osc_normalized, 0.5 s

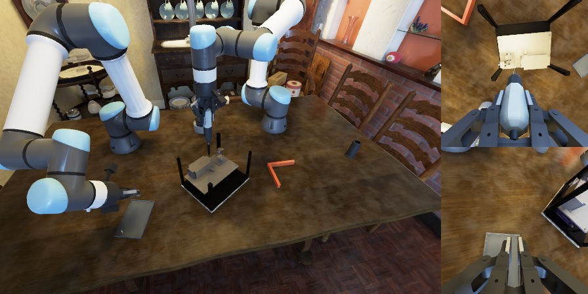R 485 -308 868, -52 36 -77, 24 93 27, 10. L 317 -8 1039, -1 0 -100, 50 -87 -1, 32. Camera 957 -89 1446, -74 15 -66, 20 98 0

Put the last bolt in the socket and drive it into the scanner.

[0.251, -0.112, -0.129, -0.129, -0.412, 0.368, 0.77, 0.000, -0.001, 0.000, 0.000, 0.000, 0.000, 0.47]
